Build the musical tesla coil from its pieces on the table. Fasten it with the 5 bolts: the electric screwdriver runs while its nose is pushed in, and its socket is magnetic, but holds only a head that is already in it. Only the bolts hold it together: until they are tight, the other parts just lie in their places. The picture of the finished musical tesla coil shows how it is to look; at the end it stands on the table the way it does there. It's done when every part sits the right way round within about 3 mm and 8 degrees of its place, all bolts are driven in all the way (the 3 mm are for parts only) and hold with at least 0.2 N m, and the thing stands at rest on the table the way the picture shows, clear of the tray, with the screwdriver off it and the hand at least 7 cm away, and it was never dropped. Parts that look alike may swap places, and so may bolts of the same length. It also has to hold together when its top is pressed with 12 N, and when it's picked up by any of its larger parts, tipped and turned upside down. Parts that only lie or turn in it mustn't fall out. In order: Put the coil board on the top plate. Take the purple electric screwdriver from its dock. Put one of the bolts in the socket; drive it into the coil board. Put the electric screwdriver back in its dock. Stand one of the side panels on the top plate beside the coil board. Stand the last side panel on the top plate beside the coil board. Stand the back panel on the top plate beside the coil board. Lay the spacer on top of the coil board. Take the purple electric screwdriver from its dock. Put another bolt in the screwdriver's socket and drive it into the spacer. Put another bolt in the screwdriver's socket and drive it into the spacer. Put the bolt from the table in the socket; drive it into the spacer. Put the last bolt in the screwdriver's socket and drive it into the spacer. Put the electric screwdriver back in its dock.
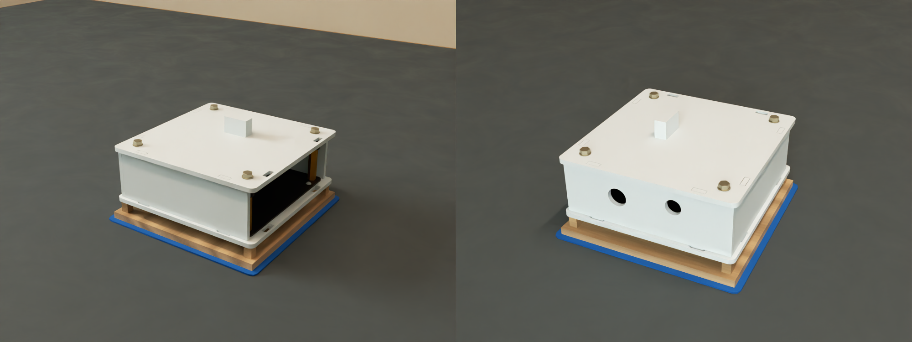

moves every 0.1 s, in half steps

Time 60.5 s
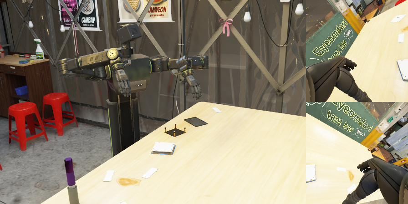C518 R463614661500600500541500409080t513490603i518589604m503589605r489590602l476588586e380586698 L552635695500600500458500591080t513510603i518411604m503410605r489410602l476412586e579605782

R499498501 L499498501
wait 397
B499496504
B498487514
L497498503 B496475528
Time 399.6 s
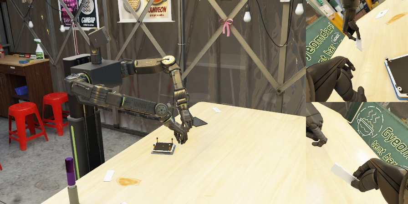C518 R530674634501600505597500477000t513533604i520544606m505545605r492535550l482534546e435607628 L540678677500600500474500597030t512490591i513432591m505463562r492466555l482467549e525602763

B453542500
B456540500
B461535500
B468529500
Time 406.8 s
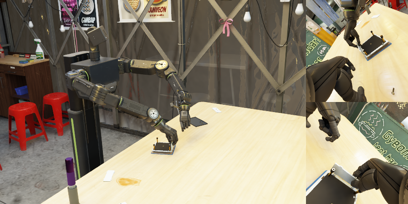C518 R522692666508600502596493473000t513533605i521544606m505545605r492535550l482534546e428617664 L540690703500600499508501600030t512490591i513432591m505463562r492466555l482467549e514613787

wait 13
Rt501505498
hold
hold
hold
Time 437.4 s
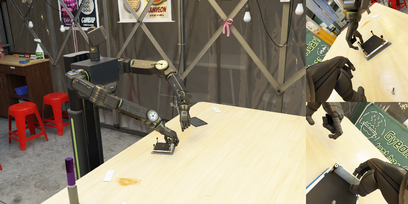C518 R521695666508600503597493476019t512523604i520555605m505555605r492534556l482533550e428618664 L540690703500600499508501600030t512490591i513432591m505463562r492466555l482467549e514613787

R497462503
R497446503
R499434501
R497434503
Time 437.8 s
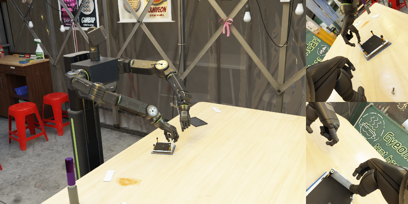C518 R521686666508600503597493476019t512523604i520555605m505555605r492534556l482533550e427614662 L540690703500600499508501600030t512490591i513432591m505463562r492466555l482467549e514613787

R497444503
R496460501
hold
hold
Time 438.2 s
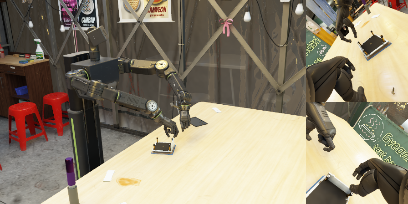C518 R521680666508600503597493476019t512523604i520555605m505555605r492534556l482533550e425610661 L540690703500600499508501600030t512490591i513432591m505463562r492466555l482467549e514613787

hold
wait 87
L499490501
L499480501
L497464500
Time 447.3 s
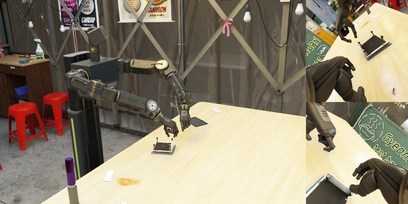C518 R521680666508600503597493476019t512523604i520555605m505555605r492534556l482533550e425609661 L540689703500600499508501600030t512490591i513432591m505463562r492466555l482467549e514613787

L494450500
L494446500
L494456500
L497470500
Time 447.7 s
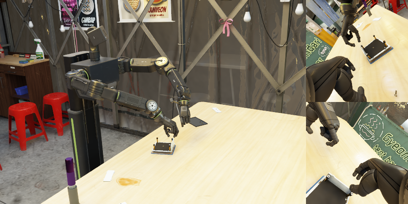C518 R521680666508600503597493476019t512523604i520555605m505555605r492534556l482533550e425609661 L539682703500600499508501600030t512490591i513432591m505463562r492466555l482467549e515607788

hold
hold
hold
hold
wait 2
